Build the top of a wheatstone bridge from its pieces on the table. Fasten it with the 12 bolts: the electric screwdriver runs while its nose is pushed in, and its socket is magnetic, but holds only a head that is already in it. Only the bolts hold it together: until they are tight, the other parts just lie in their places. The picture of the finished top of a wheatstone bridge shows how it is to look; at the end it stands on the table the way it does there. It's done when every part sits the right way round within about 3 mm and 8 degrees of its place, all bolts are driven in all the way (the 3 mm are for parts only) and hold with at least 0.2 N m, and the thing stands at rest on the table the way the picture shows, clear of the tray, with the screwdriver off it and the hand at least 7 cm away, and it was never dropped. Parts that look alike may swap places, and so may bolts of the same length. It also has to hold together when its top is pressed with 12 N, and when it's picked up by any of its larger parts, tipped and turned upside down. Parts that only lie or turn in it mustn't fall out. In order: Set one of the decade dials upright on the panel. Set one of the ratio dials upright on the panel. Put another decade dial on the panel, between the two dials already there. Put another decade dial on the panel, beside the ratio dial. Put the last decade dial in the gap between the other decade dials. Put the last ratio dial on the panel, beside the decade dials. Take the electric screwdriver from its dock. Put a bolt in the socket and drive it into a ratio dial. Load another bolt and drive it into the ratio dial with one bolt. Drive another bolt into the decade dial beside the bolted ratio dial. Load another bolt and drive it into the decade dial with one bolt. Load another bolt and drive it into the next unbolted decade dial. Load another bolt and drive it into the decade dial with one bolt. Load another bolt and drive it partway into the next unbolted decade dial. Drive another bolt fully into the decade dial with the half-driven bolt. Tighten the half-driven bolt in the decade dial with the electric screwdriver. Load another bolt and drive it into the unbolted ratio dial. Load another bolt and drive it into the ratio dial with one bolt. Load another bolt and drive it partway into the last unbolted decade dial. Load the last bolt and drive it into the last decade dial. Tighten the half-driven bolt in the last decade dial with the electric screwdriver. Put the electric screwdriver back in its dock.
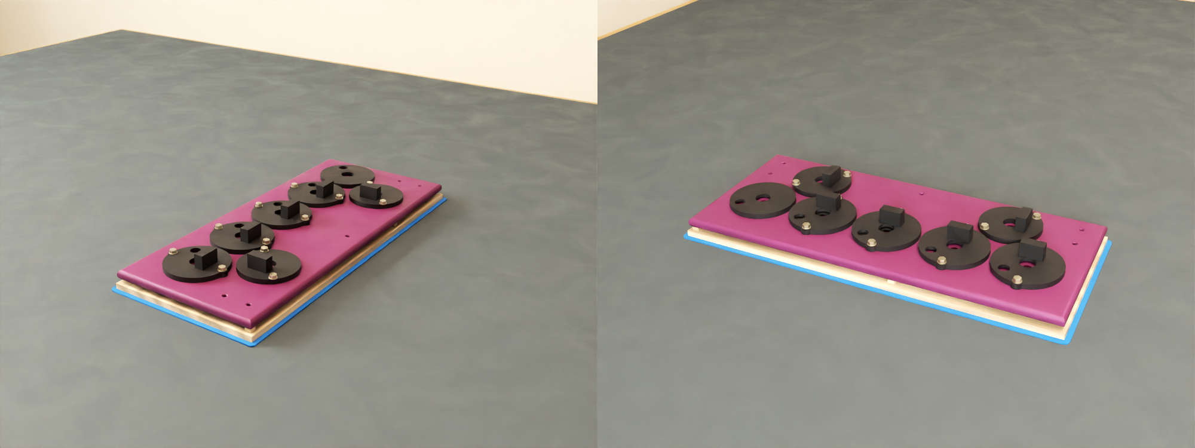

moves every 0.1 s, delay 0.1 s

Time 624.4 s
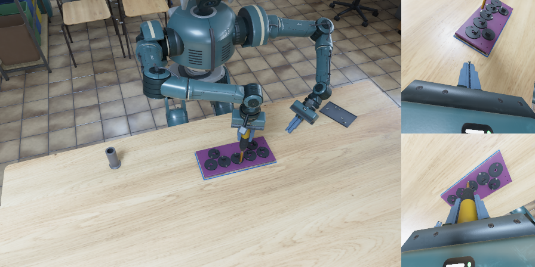C549 R543711423502600502401502512029e468651430 L597743458441566454438500579002e636678552

R523485513505500493500
R529487515506500492500
R531489517507500491500e514502504
R531490518507500490500 Le501496498
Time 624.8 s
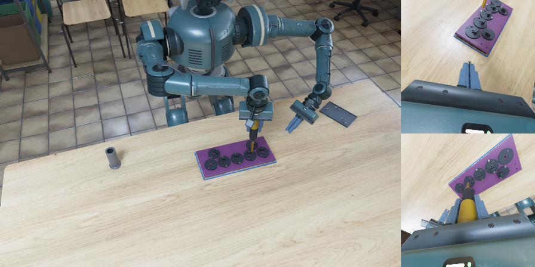C549 R553704428511599509401510512029e472651431 L597743458441566454438500579002e636678552

R530490518507500490500
R529491519507500491500
R528493518507500491500
R528495518507500490500
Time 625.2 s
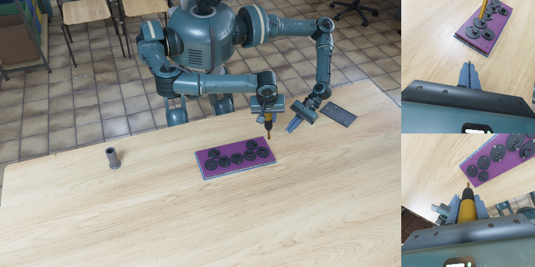C549 R566700436525595520404523514029e478653432 L597743458441566454438500579002e637677552

R524501515507500491500
R520505512506500492500
R513508508504500494500
R507508505502500497500
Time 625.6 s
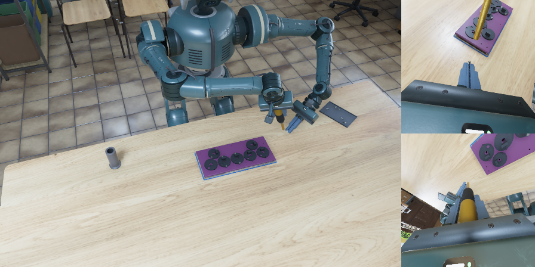C549 R577700443537588529407534517029e482658433 L597743458441566454438500579002e637677552

R503505502501500498500
R501501500501500499500
hold
hold
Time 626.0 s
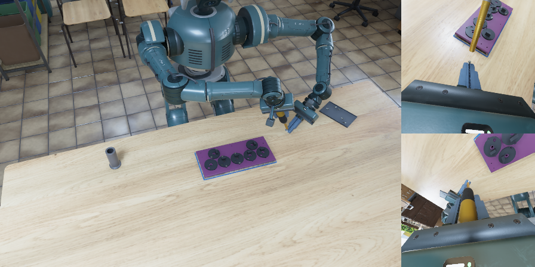C549 R579703444540586531409536517029e483661433 L597743458441566454438500579002e637677552

hold
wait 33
L499497499
L498493497
L496488495
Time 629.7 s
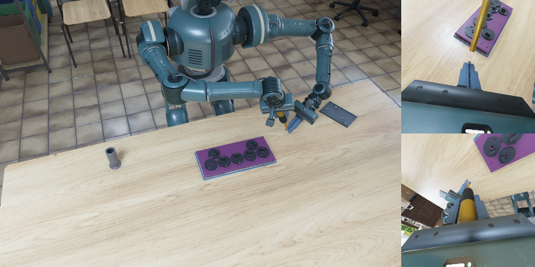C549 R579703444540586531408536517029e483661433 L597743457441566454438500579002e637677552

L495486494
L496489496
L498493498
L499496498
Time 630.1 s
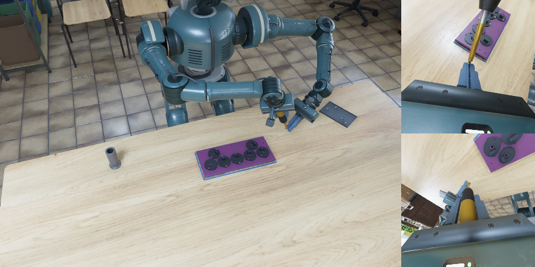C549 R579703444540586531408536517029e483661433 L595738455441566454438500579002e637677551

R499499500501501500500 L499497499
R500500500504509503500
R500500500508519506500
R500501501510523508500
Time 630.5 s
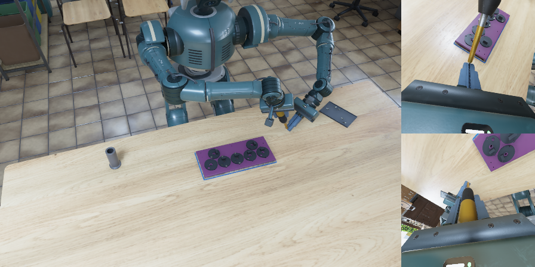C549 R579703444540586531409534524029e482660433 L595737455441566454438500579002e637677551

R500501501511524508500 L499499499
R500501500511524508500 L500499499
R500499500511522508500
R499499500507514505500 L500499501
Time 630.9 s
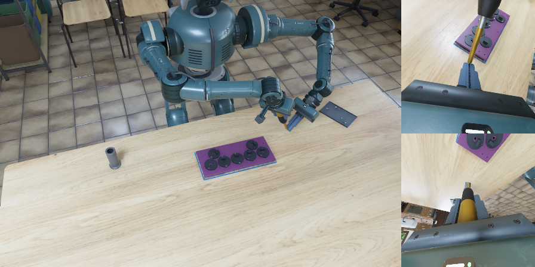C549 R579703444541586530421517559029e482659433 L595737455441566454438500579002e637677551

R499500501
L500499500
R500500500
hold
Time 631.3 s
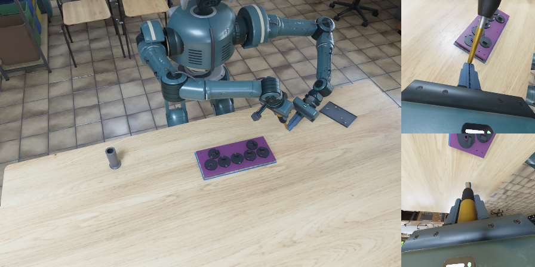C549 R579703444541586530429510569029e482658433 L595737455441566454438500579001e637677551

hold
hold
hold
hold
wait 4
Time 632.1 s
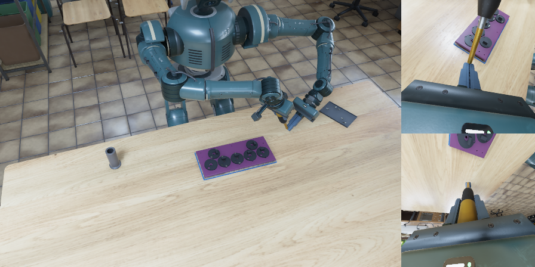C549 R579703444541586530429510569029e482658433 L595737455441566454438500579000e637677551

hold
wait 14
L500501500500500500515
hold
hold
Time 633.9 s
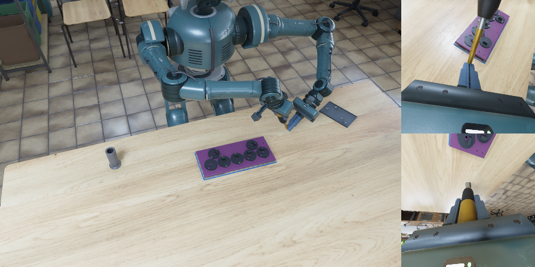C549 R579703444541586530429510569029e482658433 L595737455441566454438500579006e637677551

hold
L502498502
L506496506
R499498500499500500500 L508495508
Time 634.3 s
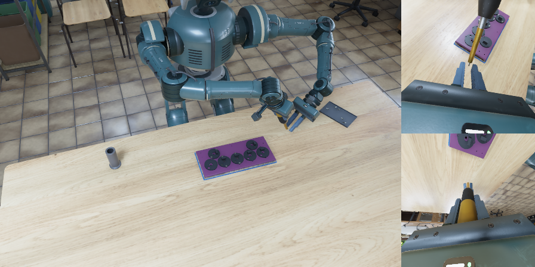C549 R579703444541586530428509569029e482658433 L596736456441566454438500579016e637676552

R497495499498498501500 L507495506
R493492497495495502500 L508497506501500498494
R488491496492491504500 L515498510503501495500
R481492495489488505500 L524500516506502491500
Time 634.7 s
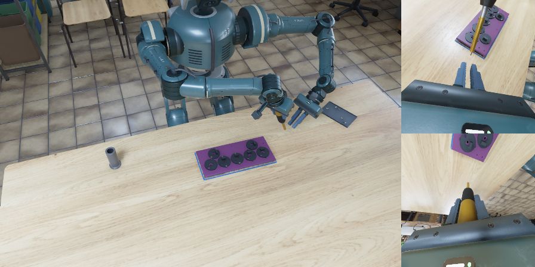C549 R576701443537589527425511565029e482656433 L599735459442568455438500579009e637673554

R476495495487485507500 L532504523509502486500
R472499494487483508500e493483501 L539507529510502483500
R470502494487482509500 L542509532512503482500
R470504494488482509500 L544509532513503482500
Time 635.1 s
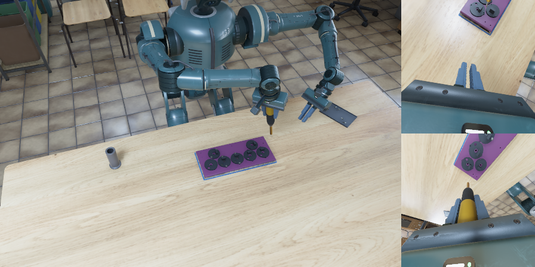C549 R565700441521596516410513542029e480649434 L615737470457584467442503581009e636668559

R471507495490483509500 L546510531513503481500
R475509495491485509500 L546510531513503481500
R482511497493488508500 L545509531514503481500
R490512498496492505500 L544508532514504481500
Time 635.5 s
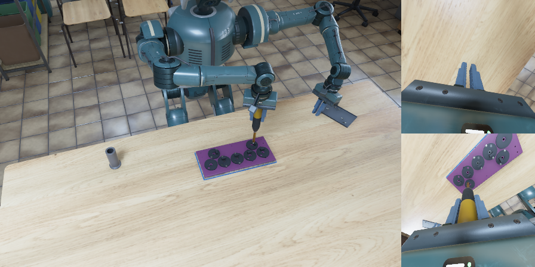C549 R554703438505600504402504518029e476646433 L634741483482597486446502584009e635665562

R496511500498496503500 L544508533514504482500
R499509500499498501500 L544508532514503483500
L543508530513503484500
L539508527511503486500
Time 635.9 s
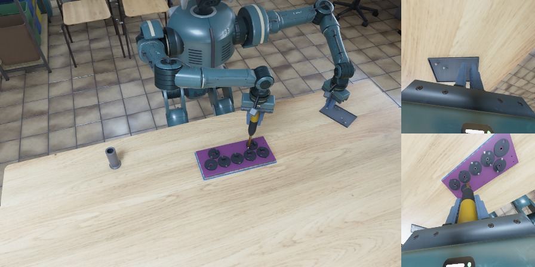C549 R552708438501600501401501511029e477647433 L654744497509599507451498587009e634663563

L534509524509502489500
L527509519506501493500
L518509513503501497500
L510506507
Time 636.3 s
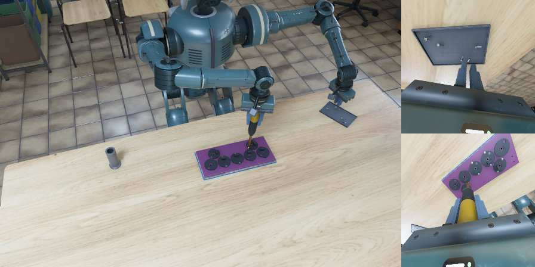C549 R552708438502600501401501511029e477647433 L668748507522596518452495588009e635664562

L504503503500500499500
hold
hold
hold
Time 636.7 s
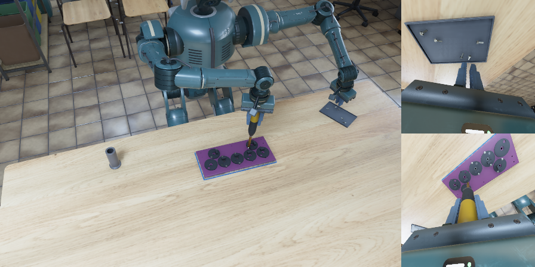C549 R552708438502600501401501512029e477647433 L670749508523596518453495588009e635664562

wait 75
R499503501 L501502500501500498500
R499506501 L501504500502500495500
R500507500 L500507501504501493500
R500507500 L500508501504500493500
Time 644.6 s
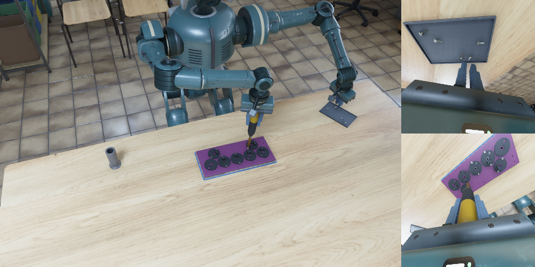C549 R552710438502600501401501511029e477648433 L670750508527594519452495588009e635665562

R500507500 L500508501502500496500
R500505500 L500508500501500498500
R500503501 L500506500
L499504500
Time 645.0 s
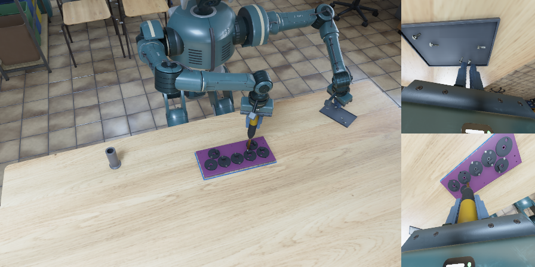C549 R552712438502600501401501512029e477649433 L670754508533591523452495588009e635667560

hold
R500502500
L500500500500500500491
hold
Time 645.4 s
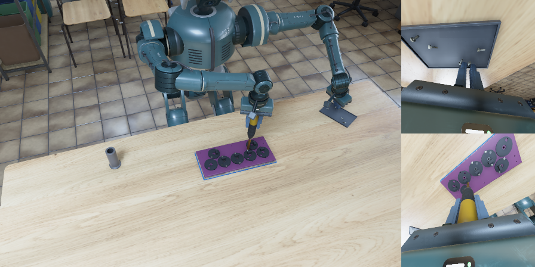C549 R552713438502600501401501512029e477649433 L670755508534591523452495588009e635668560

hold
hold
hold
hold
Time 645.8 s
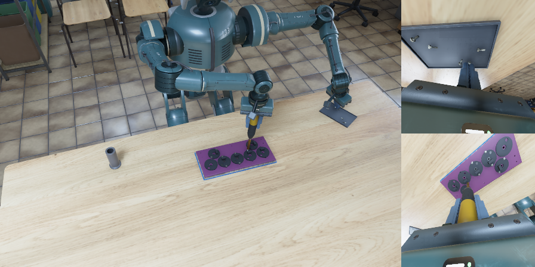C549 R552713438502600501401501512029e477649433 L669755508534591523452495588002e635668560

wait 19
R500501501
R500499501
R501498501
hold
hold
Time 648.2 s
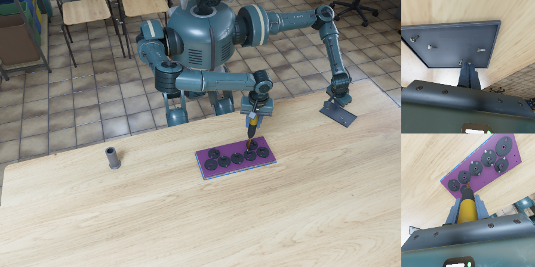C549 R552712438502600501401501512029e477649433 L670755508534591523452495588002e635668560

R500500500
R500501501
R500502501
hold
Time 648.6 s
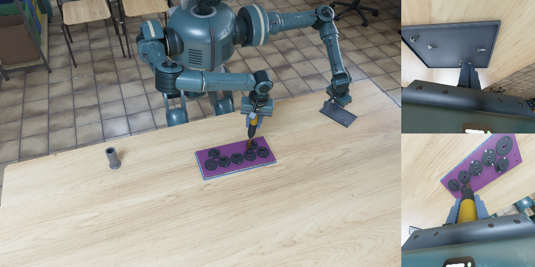C549 R552713439502600501401501512029e477649433 L670755508534591523452495588002e635668560

R500500500
hold
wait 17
R500499499
hold
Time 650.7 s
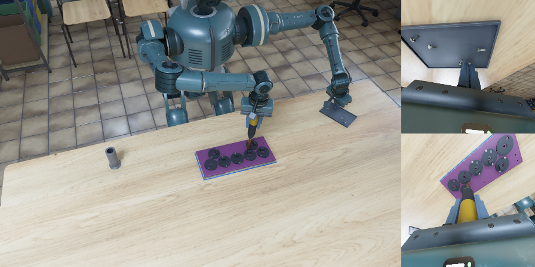C549 R552713439502600501401501512029e478650433 L670755508534591523452495588002e635668560

R500500499
R500501499
R500501500
hold
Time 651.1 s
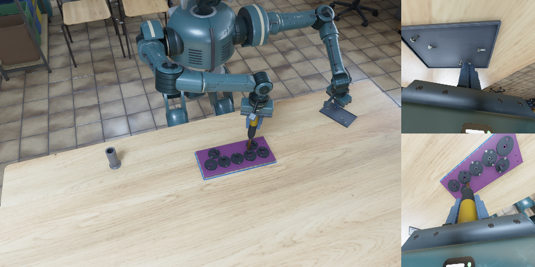C549 R552714438502600501401501512029e478650433 L670755508534591523452495588002e635668560

hold
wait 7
R500500500 L500497500
L499494499
R500502500 L494490495499500502500
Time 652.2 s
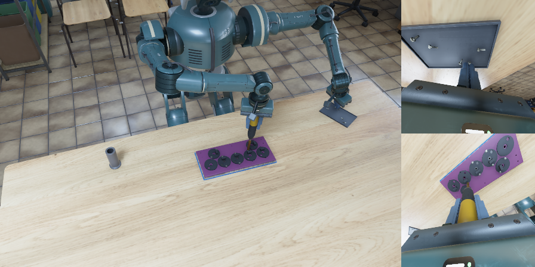C549 R552714438502600501401501512029e478650433 L670754508534591523452495588002e635668560

R500503501 L488489490497500504500
R500505500 L480490484495499506500
R500506500 L472492479493498508500
R500506500 L466495477492497509500
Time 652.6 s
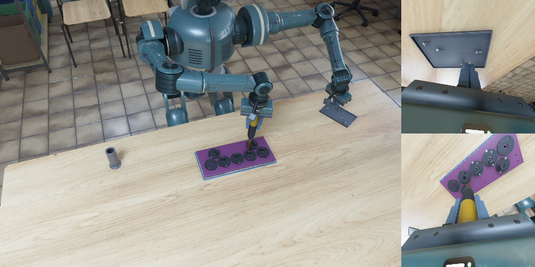C549 R552714438502600501401501512029e478650433 L664750504528594519452497588002e635666561

L463498476492497510500
R500505500 L462499474492497511500
L462498471491497511500
R500505500500500500500 L461496470491498511500
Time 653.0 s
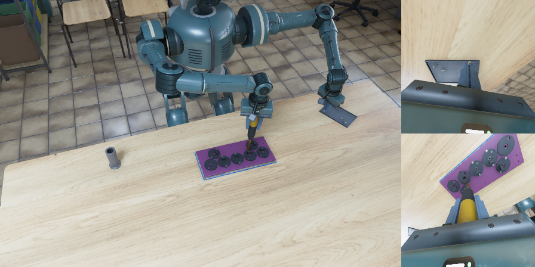C549 R552715438501600501401501512029e478651433 L648748494514599509448500586002e636668559

L459495471492498511500
L458496471492497512500
L460496472492497512500
L460496473492498511500
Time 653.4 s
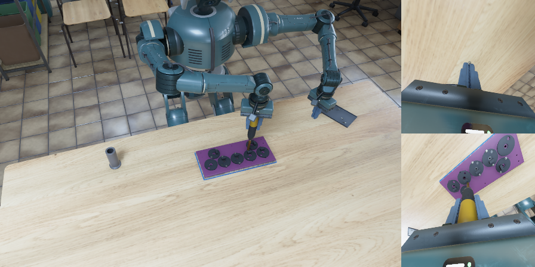C549 R552715438501600501401501512029e478651433 L630746481497600496445502583002e636672556

L461496473492498511500
L462496473492497511500
L462495473493497512500e501510487
L466496475493498511500
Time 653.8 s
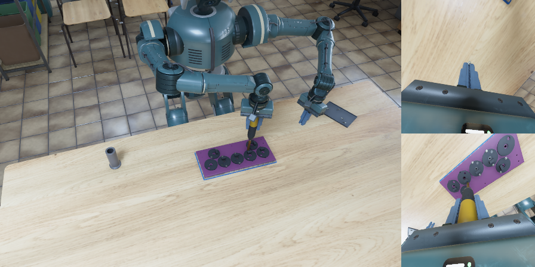C549 R552715438501600501401501512029e478651433 L613744469481597484441502581002e637677551

L471497477494498509500
L478499484496498507500
L487500490497499504500
L494500495
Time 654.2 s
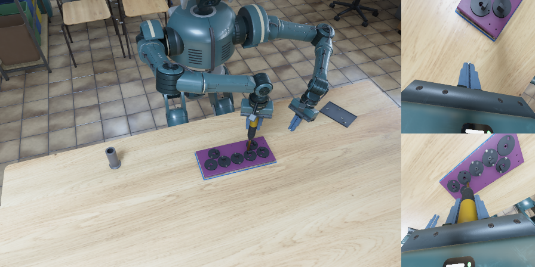C549 R552715438501600501401501512029e478651433 L600743460468592475439500579002e637682545

hold
R500502500
R500501500
R500501500
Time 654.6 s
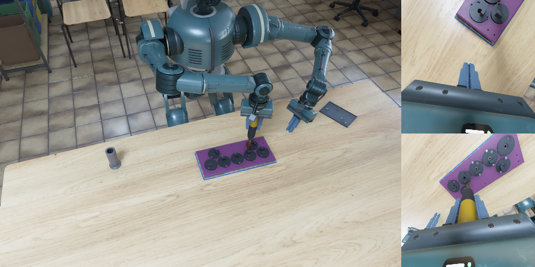C549 R552715438501600501401501512029e478651433 L598743458467591474438500579002e637683545

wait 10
R500501500
R500499500
R500494500
R500488500
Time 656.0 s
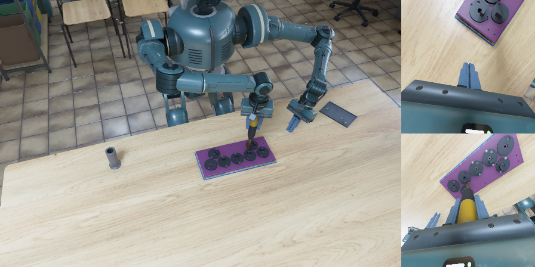C549 R552715438501600501401501512029e478650433 L599743458467591474438500579002e637683545

R502481501501500499500
R504478501502500498500
R511478502504500495500
R519481502506500492500
